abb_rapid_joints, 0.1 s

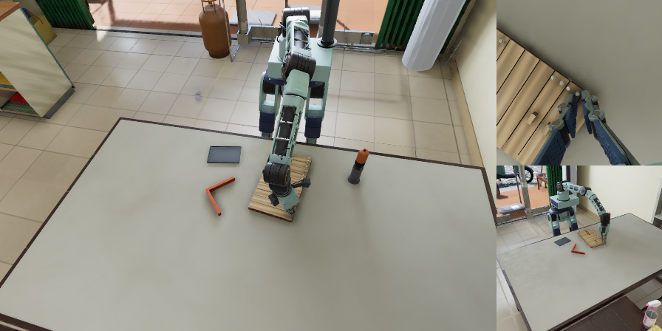R joints -11 80 -21 41 32 70 40, 673 86 42, -13 15 -98, 74 67 0, 11. Torso joints 406. Base. Camera 1201 130 1025, -57 -20 -80, -23 97 -8
MoveAbsJ [-11.1,79.7,-21.1,41.2,31.9,70.3,40.0], vmax, fine, tool0;
g_MoveTo 11.0;
Set_torso [406.1];
Set_base [0.0,0.0,0.0];

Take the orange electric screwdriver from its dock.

MoveAbsJ [-11.1,79.6,-21.1,41.3,31.9,70.3,40.0], vmax, fine, tool0;
